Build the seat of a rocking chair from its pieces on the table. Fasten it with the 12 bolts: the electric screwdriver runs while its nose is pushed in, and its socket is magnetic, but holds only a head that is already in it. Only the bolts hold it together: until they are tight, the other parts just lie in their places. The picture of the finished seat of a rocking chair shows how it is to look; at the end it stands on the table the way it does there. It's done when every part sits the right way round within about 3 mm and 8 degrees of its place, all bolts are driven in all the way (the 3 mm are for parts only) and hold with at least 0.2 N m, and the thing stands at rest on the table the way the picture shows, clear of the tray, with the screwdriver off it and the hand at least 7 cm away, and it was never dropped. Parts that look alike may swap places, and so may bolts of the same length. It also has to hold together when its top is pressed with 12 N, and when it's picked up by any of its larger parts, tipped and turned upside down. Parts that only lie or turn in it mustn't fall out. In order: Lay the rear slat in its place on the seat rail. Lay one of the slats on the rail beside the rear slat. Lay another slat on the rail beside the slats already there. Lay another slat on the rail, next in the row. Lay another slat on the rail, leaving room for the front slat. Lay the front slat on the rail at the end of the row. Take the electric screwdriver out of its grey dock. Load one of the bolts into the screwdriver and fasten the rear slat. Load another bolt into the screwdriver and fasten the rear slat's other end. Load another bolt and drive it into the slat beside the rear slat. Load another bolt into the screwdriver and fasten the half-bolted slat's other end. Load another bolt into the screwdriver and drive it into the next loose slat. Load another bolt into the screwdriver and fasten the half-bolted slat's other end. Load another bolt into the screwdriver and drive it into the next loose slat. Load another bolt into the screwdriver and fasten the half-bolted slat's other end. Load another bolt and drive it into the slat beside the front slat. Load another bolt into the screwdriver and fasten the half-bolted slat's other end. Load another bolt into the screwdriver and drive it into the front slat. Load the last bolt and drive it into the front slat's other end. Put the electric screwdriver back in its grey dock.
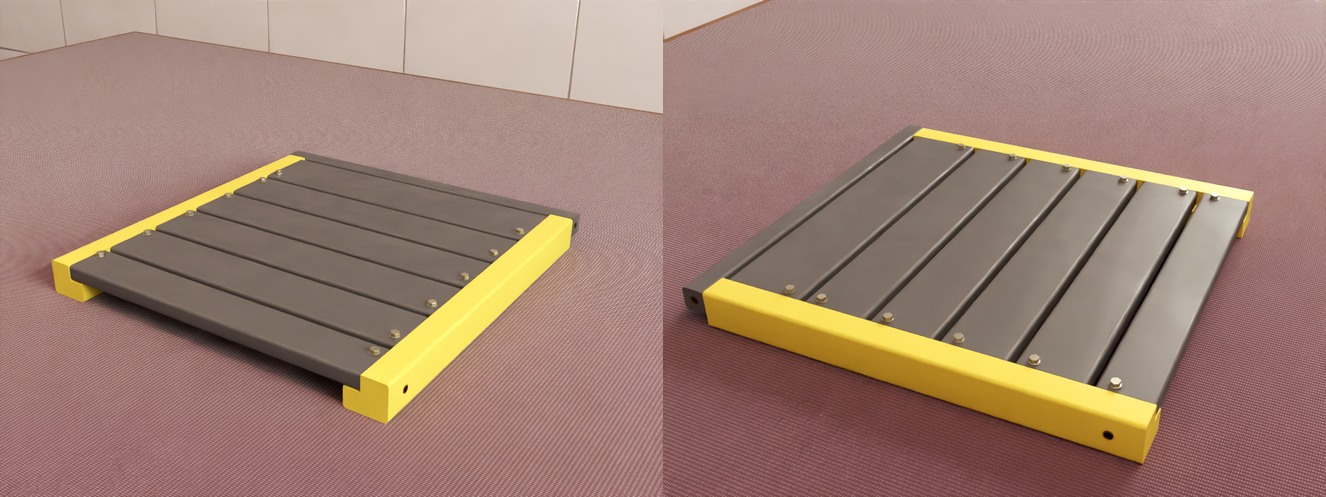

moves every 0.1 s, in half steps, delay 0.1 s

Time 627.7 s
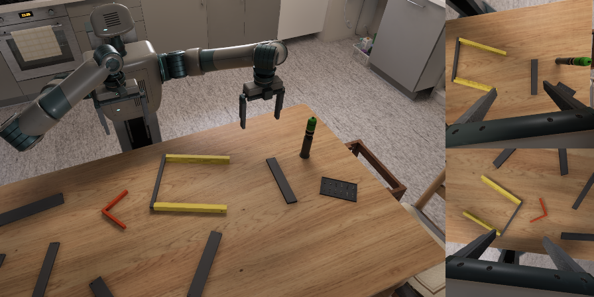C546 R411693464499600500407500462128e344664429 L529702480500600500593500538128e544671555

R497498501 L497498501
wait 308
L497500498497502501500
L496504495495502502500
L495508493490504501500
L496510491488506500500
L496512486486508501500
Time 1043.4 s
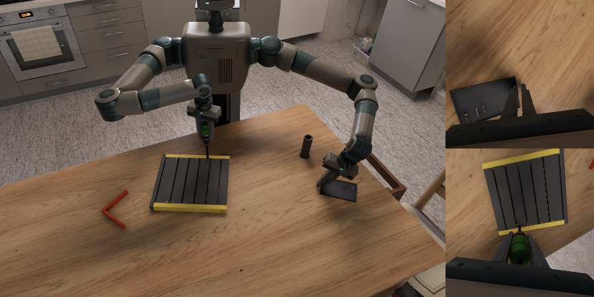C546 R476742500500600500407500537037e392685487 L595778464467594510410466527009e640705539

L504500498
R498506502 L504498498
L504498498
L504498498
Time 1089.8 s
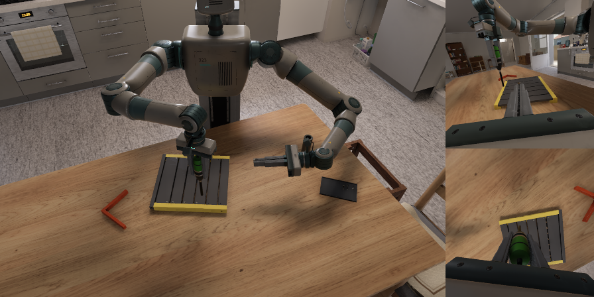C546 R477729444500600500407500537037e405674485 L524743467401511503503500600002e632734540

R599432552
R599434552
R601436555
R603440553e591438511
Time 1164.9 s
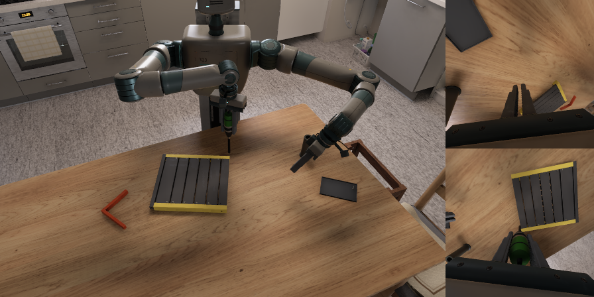C546 R497727496501600500407501536037e411665486 L569754466457590497445471422009e642700540

R482544520 L611520493482548438500
R493532511 L615524496486552440500
R497514506 L619526496490556443500
L623526499496560445500
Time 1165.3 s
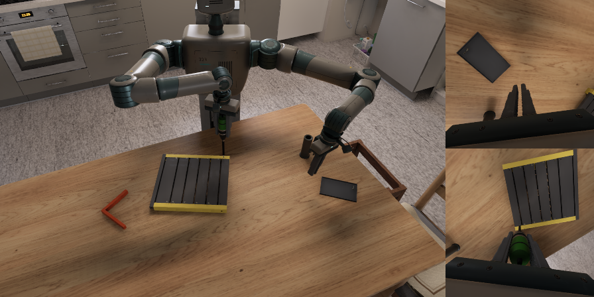C546 R494735499500600501407500536037e410669485 L589758465491599494418489444009e642698540

L625524497501564448500
L627522495505566452500
L629524495510570459500
L631530497514570465500
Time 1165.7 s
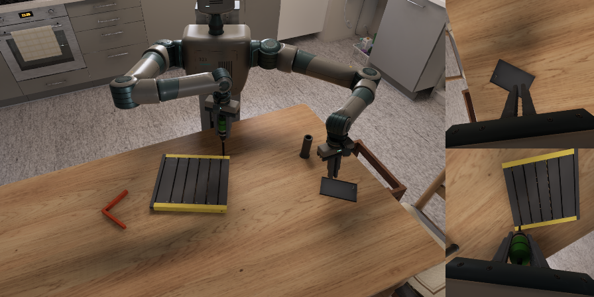C546 R493736499500600501407500536037e410670485 L611762463518598492404516479009e643698542

L629536499515570469500e513498529
L617542498515564475500
L581550498512546483500
L544552499
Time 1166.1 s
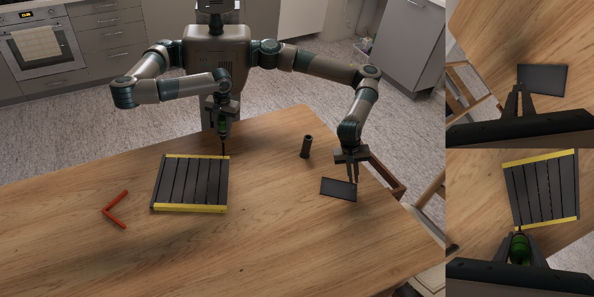C546 R494736499500600501407500536037e410670485 L633769463531595491407532520009e645698547

L514538499502510496500
hold
L498504502
hold
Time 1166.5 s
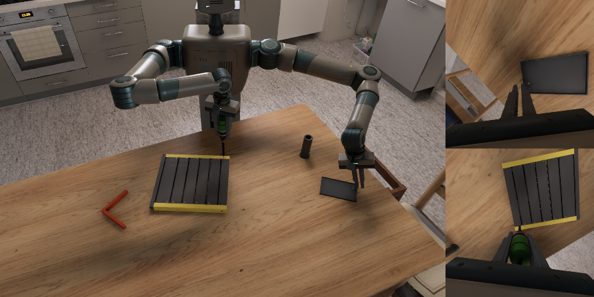C546 R493736499500600501407500536037e410670485 L636775462533594491410534527009e645699547

hold
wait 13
R500498502
R500500500
R500504500
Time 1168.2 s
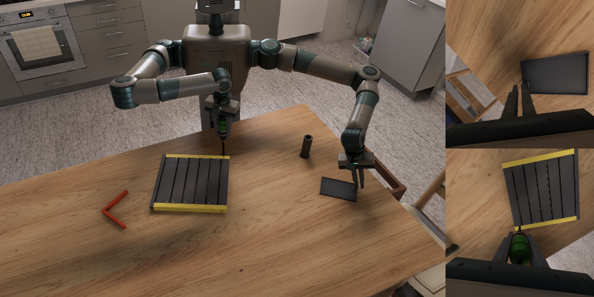C546 R494736499500600501407500536037e410670485 L636776462533594491410534527009e645699547

R500506500
R498506502
R498506502
R498506502
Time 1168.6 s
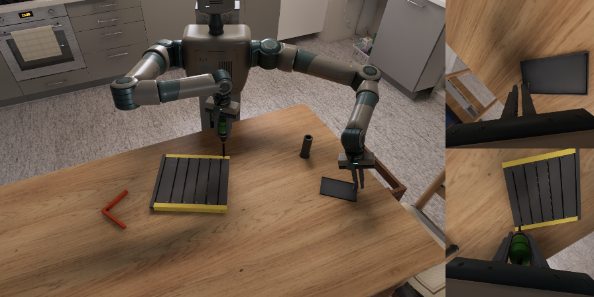C546 R494737499500600501407500536037e410671485 L636776462533594491410534527009e645699547

R498508502
R498508502
R498508502
R498506502
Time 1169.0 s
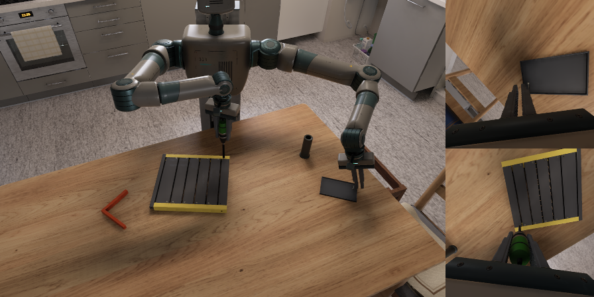C546 R494739499500600501407500536037e410672485 L636776462533594491410534527009e645699547

R500506502
R500506502
R500506502
R498504502
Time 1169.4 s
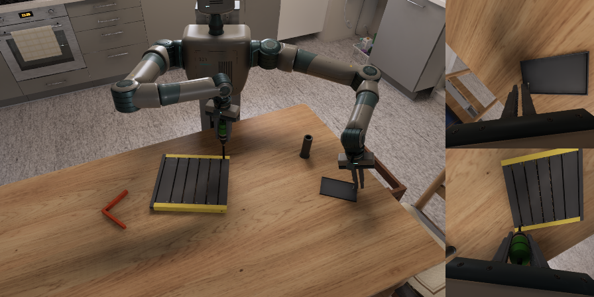C546 R494741499500600501407500536037e410673485 L636776462533594491410534527009e645699547

R498506502
hold
hold
hold
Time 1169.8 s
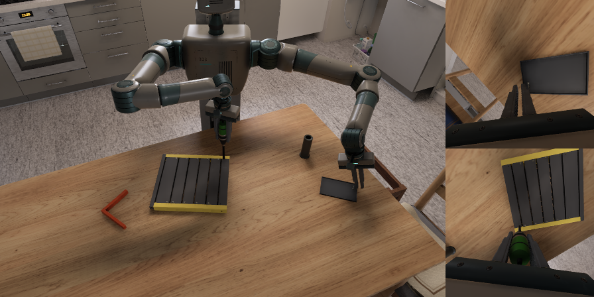C546 R494741499500600501407500536037e410674484 L636776462533594491410534527009e645699547

hold
Re505552492
R498504502
R498506502
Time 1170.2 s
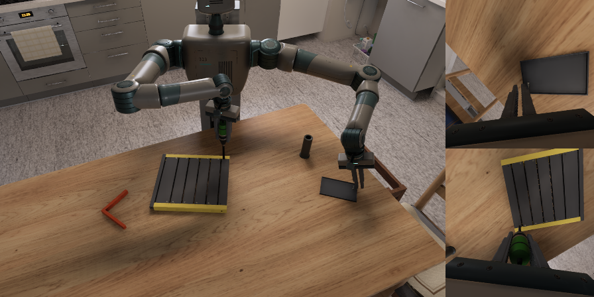C546 R494741499500600501407500536037e410678484 L636776462533594491410534527009e645699547

hold
hold
R498506502
hold
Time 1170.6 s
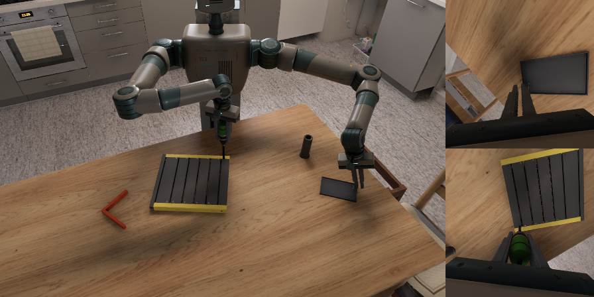C546 R494742499500600501407500537037e410680484 L636776462533594491410534527009e645699547

hold
hold
hold
R498506502
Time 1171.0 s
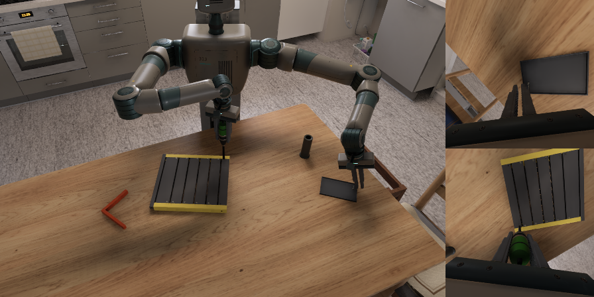C546 R494742499500600501407500536037e410680484 L636776462533594491410534527009e645699547

hold
hold
hold
hold
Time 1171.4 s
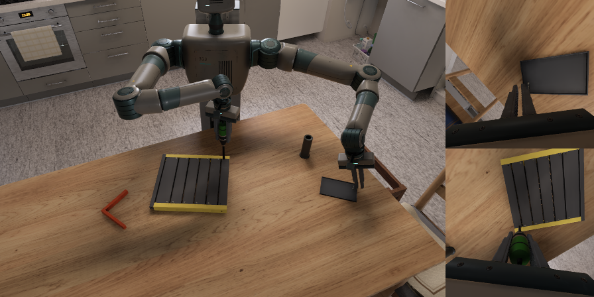C546 R494742499500600501407500537037e410680484 L636776462533594491410534527009e645699547

R498506502
hold
hold
hold
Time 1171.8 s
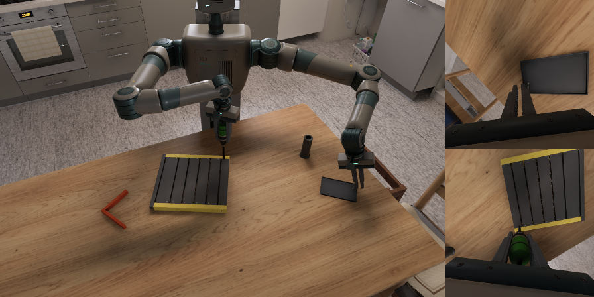C546 R494742499500600501407500537037e410680484 L636776462533594491410534527009e645699547

R498506502
hold
hold
hold
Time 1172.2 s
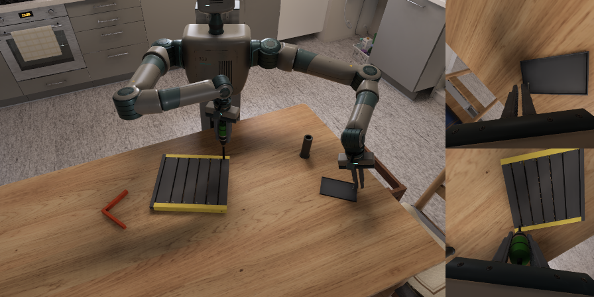C546 R494742499500600501407500537037e410680484 L636776462533594491410534527009e645699547

R498506502
L498500502
L498506502
L498510504
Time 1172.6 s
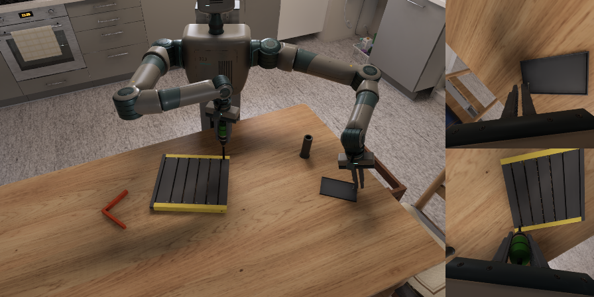C546 R494743499500600501407500537037e410680484 L636776462533594491410534527009e645699547

L498512504
R498506502 L496510504
L494504503
L494500503
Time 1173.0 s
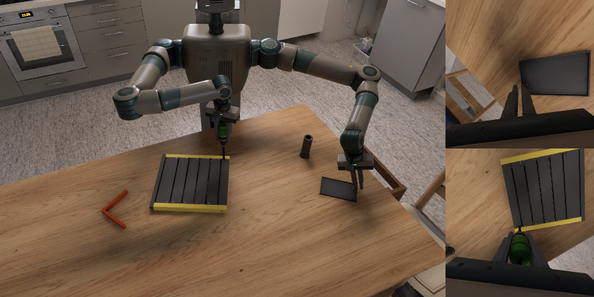C546 R494743499500600501407500537037e410681483 L636778463533594491410534527009e645700547

L492500503
R498506502 L494500503
L494498503
L496498504
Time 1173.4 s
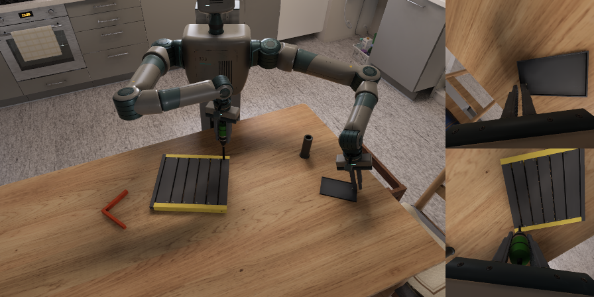C546 R494743499500600501407500537037e410681483 L635778463533594490410534527009e645700547

L493498505
R498506502 L493498505
L491498505
L493494505500500502500
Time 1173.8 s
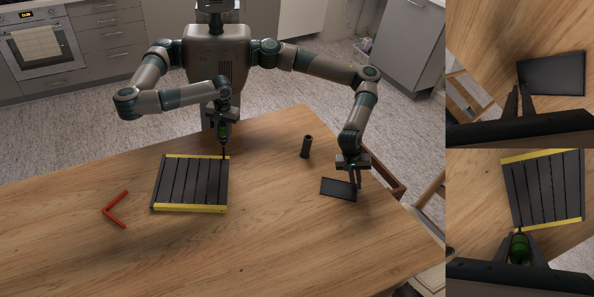C546 R494743499500600501407500537037e410681483 L634778463533594490410534527009e645700547

L496486504502500504500
L495482506505500513500
R498506502 L489486507508500523500
L485492511511500533500
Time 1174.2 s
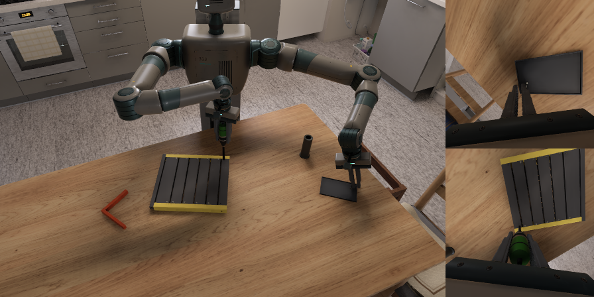C546 R494743499500600501407500537037e410681483 L634777464529595492409530528009e645699548

L481498510510500539500
L483500510510500537500
R498506502 L485500509509500531500
L489498505506500521500
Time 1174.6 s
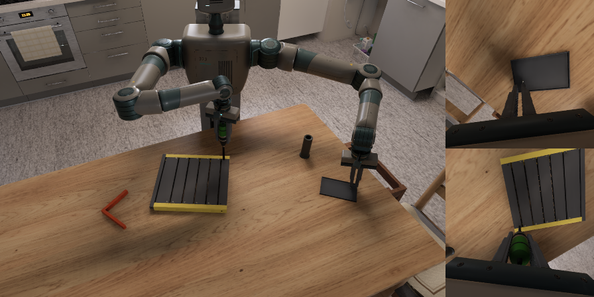C546 R494743499500600501407500537037e410681483 L631777466507600498405508529009e646699549

L492498503503500512500
R498506502
hold
hold
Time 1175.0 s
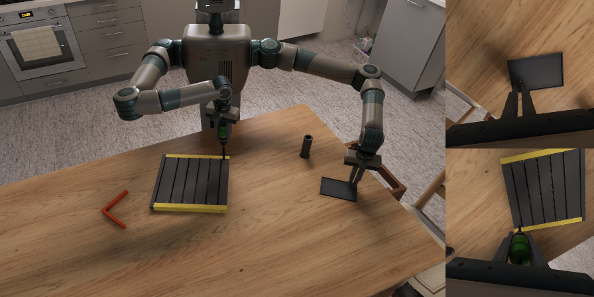C546 R494743499500600501407500537037e410681483 L630777466500600500404500529009e646699549

hold
R498506502
hold
hold
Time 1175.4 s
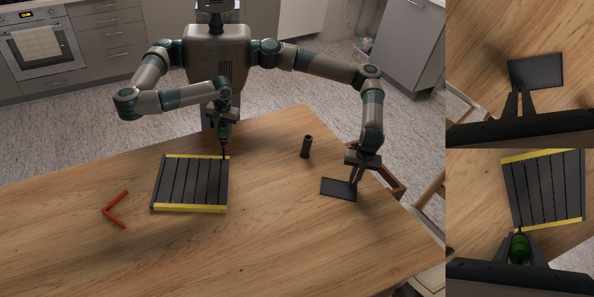C546 R494743499500600501407500537037e410681483 L630777466500600500404500529009e646699549

hold
R498506502
hold
hold
